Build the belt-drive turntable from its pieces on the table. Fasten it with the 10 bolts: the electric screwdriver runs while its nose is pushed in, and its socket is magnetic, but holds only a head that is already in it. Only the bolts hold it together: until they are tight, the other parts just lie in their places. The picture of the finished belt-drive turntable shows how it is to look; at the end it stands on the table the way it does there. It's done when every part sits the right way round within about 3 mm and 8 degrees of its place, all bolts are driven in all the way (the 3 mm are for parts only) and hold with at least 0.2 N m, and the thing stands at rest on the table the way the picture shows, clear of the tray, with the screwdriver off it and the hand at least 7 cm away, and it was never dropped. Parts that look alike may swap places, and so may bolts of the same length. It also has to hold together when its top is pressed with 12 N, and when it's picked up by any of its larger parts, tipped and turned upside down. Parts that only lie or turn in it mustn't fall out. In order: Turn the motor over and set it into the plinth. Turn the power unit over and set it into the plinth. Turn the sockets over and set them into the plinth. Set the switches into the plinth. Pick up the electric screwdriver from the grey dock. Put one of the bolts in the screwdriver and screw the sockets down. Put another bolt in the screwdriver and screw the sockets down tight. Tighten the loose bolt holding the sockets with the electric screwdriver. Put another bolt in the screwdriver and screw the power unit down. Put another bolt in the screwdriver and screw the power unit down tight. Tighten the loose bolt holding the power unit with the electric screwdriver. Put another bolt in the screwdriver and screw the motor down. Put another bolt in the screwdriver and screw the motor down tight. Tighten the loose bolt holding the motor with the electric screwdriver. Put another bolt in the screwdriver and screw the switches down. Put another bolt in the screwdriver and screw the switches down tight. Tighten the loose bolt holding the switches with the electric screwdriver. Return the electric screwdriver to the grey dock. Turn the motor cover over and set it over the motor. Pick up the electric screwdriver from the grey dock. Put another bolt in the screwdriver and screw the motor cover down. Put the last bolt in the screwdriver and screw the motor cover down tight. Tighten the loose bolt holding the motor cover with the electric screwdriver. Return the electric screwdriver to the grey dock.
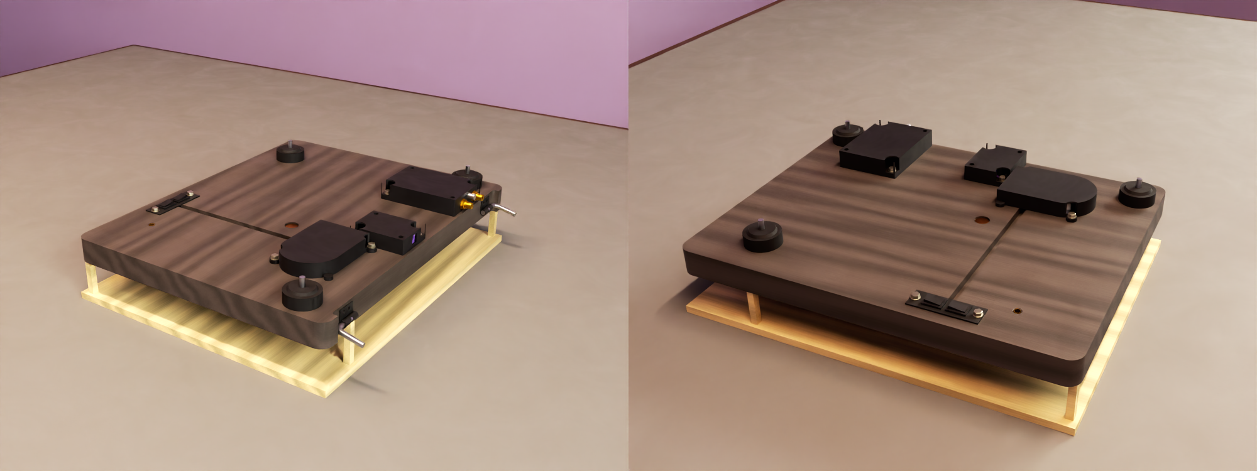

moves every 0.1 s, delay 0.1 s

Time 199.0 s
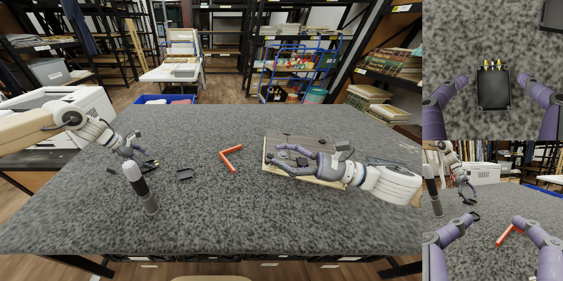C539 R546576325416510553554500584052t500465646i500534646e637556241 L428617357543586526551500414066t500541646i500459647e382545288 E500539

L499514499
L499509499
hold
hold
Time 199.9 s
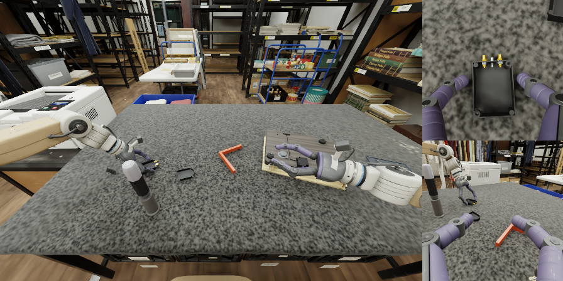C539 R546576325416510553554500584052t500465646i500534646e637556241 L428623357543586526551500414066t500541646i500459647e382549289 E500539

Lt500495500i500505500
Lt500495500i500505500
Lt500495500i500505500
Lt500495500i500505500
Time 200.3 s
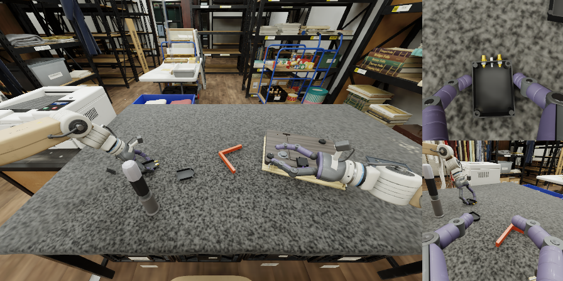C539 R546576325416510553554500584052t500465646i500534646e637556241 L428623357543586526551500414054t500535646i500464647e382549289 E500539

Lt500498500i500503500
Lt500495499i500508499
Lt500493498i500513497
hold
Lt500492498i500513497
Lt500491499i500512498
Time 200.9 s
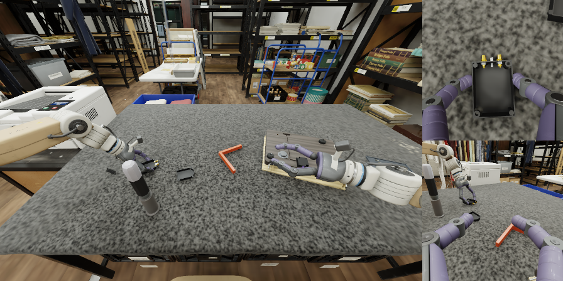C539 R546576325416510553554500584052t500465646i500534646e637556241 L428623357543586526551500414050t500534646i500467646e382549288 E500539

hold
hold
hold
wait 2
L500498499t500488497i500518496
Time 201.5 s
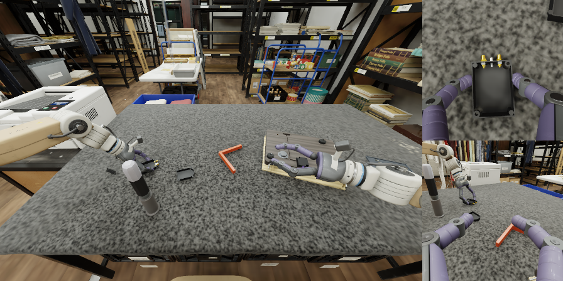C539 R546576325416510553554500584052t500465646i500534646e637556241 L428623357543586526551500414050t500533646i500467646e382549289 E500539

L500496498t500480495i500528492
L500492498t500477493i500533489
L500485499t500477493i500534489
L500478499t500477493
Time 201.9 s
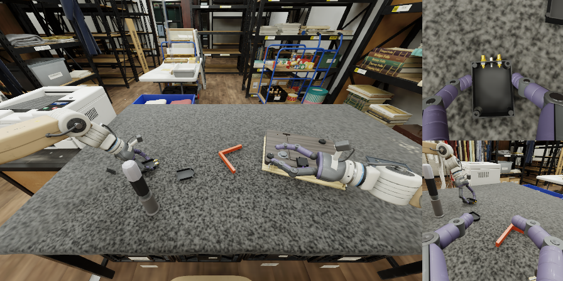C539 R546576325416510553554500584052t500465646i500534646e637556241 L428621357543587526551500414048t500532646i500467646e382548288 E500539

L500470499
L500467499
L500473499
L500481499
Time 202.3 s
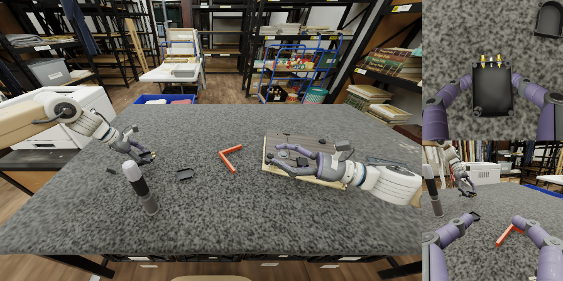C539 R546576325416510553554500584052t500465646i500534646e637556241 L428609357543586526551501414048t500532646i500467646e381543288 E500539

hold
L500497499
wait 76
Rt500496500i500504500 L500498499
R499498498503499498500t500493500i500507500 L502497497501501499500
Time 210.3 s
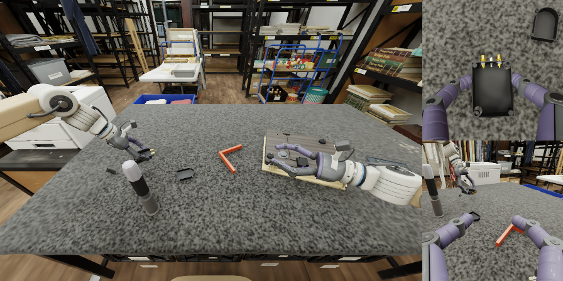C539 R546576325416510553554500584052t500465646i500534646e637556241 L428606357543586526551500414048t500532646i500467646e382540288 E500539

R497497498507498496500i500507500 L504495496502502499500
R495496498513497494500 L507493494504504497500e494498495
R493495498518497492500e498506505 L510490493505505496500
R492495497521496489500 L513489491506506495500
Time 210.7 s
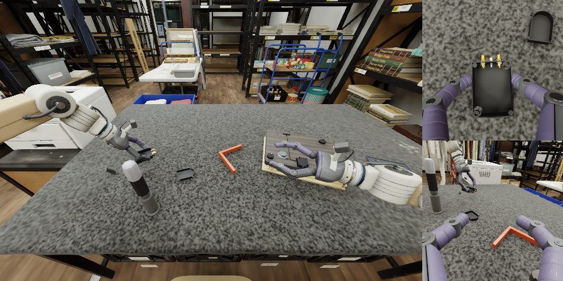C539 R545576324415509552551487585065t500459646i500541646e637556242 L430605356546585527548502412048t500532646i500467646e380541287 E500539

R491494497524495488500 L515488490506508494500
R491492497526494488500 L516485490507509493500
R491494496526494487500 L517487489507509493500
R491494497526495487500 L517486489508508493500
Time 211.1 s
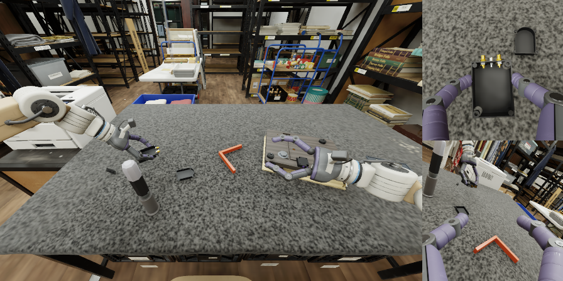C539 R541574323413506549539450577066t500459646i500541646e636558244 L437599352556578529538507408048t500532646i500467646e375542283 E500539

R491494497527495488500 L518486489508508493500e493502493
R492494497526495489500 L517487490507509493500
R492494497527495489500 L517486490507509493500
R492494497527495489500 L517487490507509493500
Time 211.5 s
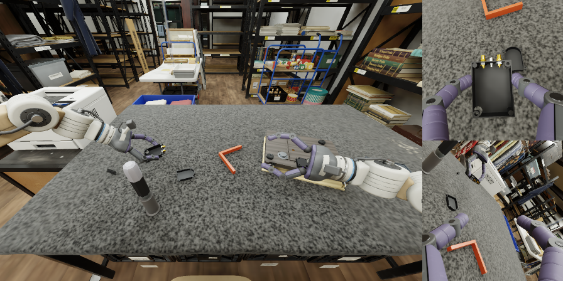C539 R537573323410505544521417552066t500459646i500541646e635560246 L445595348567568530528514405048t500532646i500467646e372545280 E500539

R492493496527496489500 L518485490507509492500
R492494496527496489500 L517485490506509491500
R492493496528496489500 L517486489506509491500
R493493497527496490500 L517487490505508491500
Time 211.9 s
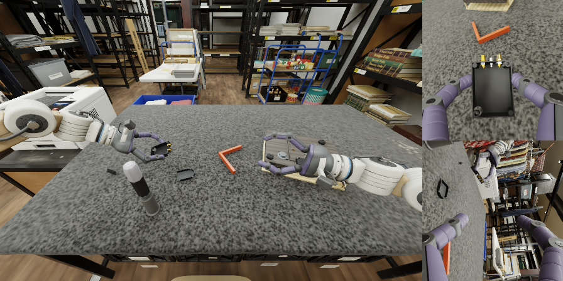C539 R534572322408503539503401515066t500459646i500541646e634561248 L453588344578557526517521404048t500532646i500467646e371547278 E500539

R493494497526496490500 L517486490505508491500
R493494496527496490500 L518486490505509491500
R493493496528496491500 L517486490505509491500
R493494496528496491500 L517486490505509491500
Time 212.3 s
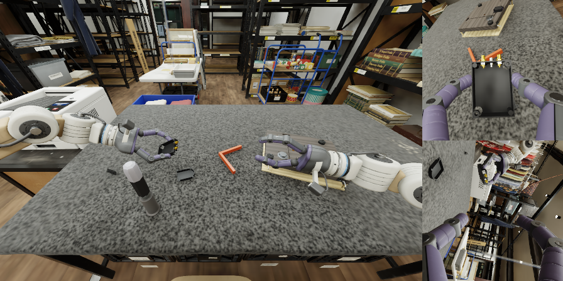C539 R531569321406503535487404474066t500459646i500541646e633561251 L462583340587544519507527404048t500532646i500467646e371550278 E500539

R493494496528497490500 L518487490504509491500
R493493496528497491500 L518487490504509491500
R494493496528497491500 L518486490504509490500
R494494496528497491500 L517486490504508490500
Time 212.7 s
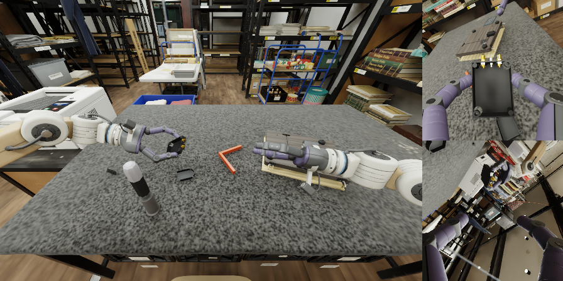C539 R528567321405503531477427436066t500459646i500541646e632562253 L470577336594531510499533406048t500532646i500467646e373553279 E500539

R493494496528497492500 L517486490503508490500
R493494497527497492500 L517486490502509490500
R494494497528497492500 L518486491502509490500e511506511
R494493497528498492500e499499507 L519486491502509490500
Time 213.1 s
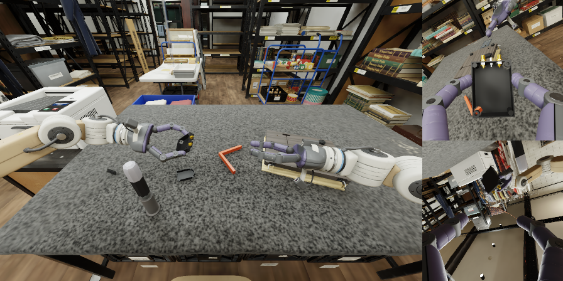C539 R525564320404503528473463411066t500459646i500541646e632562255 L478571331599517498492538408048t500532646i500467646e376557282 E500539

R495493497528498492500 L518486491502508490500
R495493496529498492500 L518486490501508490500
R494494496528498492500 L518487489501509490500
R493494497527498493500 L518486490501509489500
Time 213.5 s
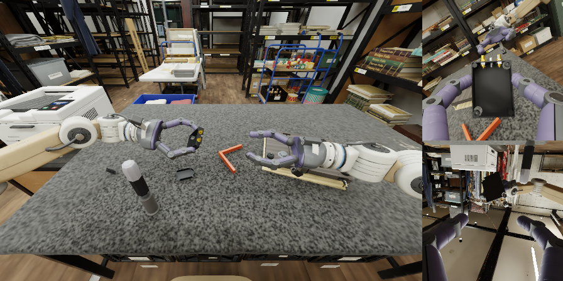C539 R523560319404504526474508404066t500459646i500541646e631560257 L486563327599502485486541410048t500532646i500467646e382558287 E500539

R491494498526498494500 L518486491501508489500
R486496500519499495500 L517488491501507491500
R481498502512500497500 L515489491501507492500
R481499502505500499500 L510491493501505494500
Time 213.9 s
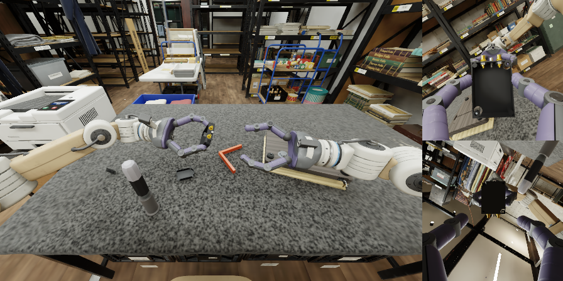C539 R519558319403504525479544413066t500459646i500541646e629561260 L494557323595488473481545413048t500532646i500467646e390562291 E500539

R484498502 L507494495500503495500
R490498501 L503496496500502497500
R496499500500500499500
L500498499
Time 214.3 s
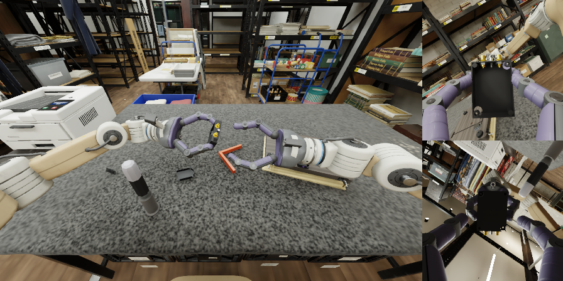C539 R512558320403504525480548415066t500459646i500541646e625564266 L498555321592481467479547414048t500532646i500467646e395564293 E500539

R500498499500500500500
hold
R500499499
hold
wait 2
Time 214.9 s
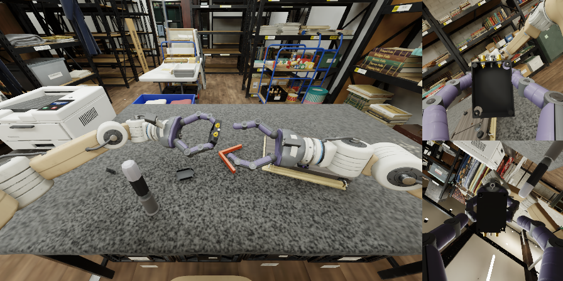C539 R512558320403504525480548415066t500459646i500541646e625564266 L498555321593481467479547414048t500532646i500467646e395564293 E500539

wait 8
R499498499
R496498499
R494498500
R492499501501499500500
R490499502
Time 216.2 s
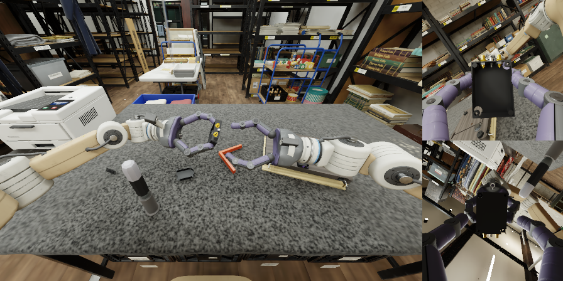C539 R510558321403504525480549415066t500459646i500541646e624564267 L498554321593481467479547414048t500532646i500467646e395564293 E500539

R489498501
R490498500
R493499500
R496499500
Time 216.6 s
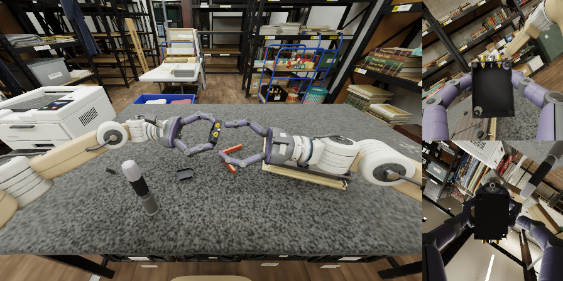C539 R506557322403504524481549415066t500459646i500541646e621565271 L498554321593481467479547414048t500532646i500467646e395564293 E500539

hold
hold
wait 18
R495499500
R490499501
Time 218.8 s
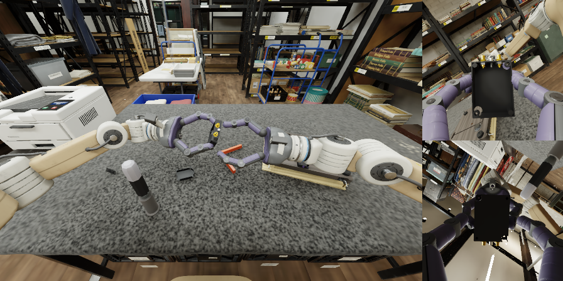C539 R506558322403504524481549415066t500459646i500541646e621566271 L498554321593481467479547414048t500532646i500467646e395564293 E500539

R487499502500499501500
R487498502
R491498501
hold
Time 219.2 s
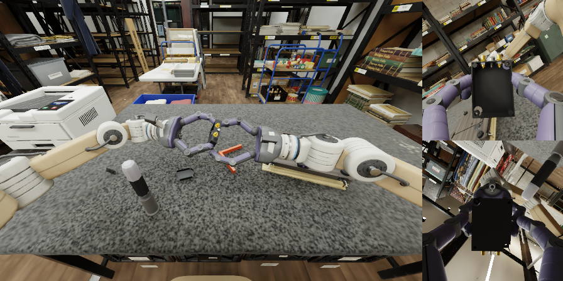C539 R501558323403503523481549415066t500459646i500541646e617567275 L498555321593481467479547414048t500532646i500467646e395564293 E500539

hold
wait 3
Rt500505500i500495500
hold
Rt500505500i500495500
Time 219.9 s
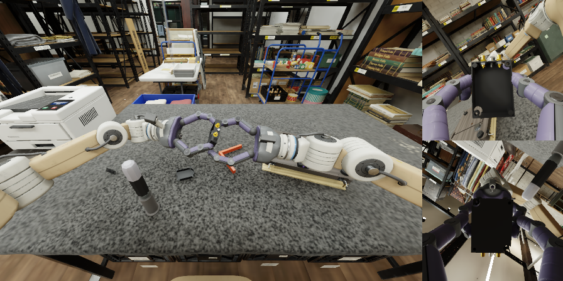C539 R500558324403503523481549415064t500460646i500540646e616567276 L498555321593481467479547414048t500532646i500467646e395564293 E500539

Rt500505500i500495500
Rt500505500i500495500
Rt500499500i500495500
Rt500499500i500499500
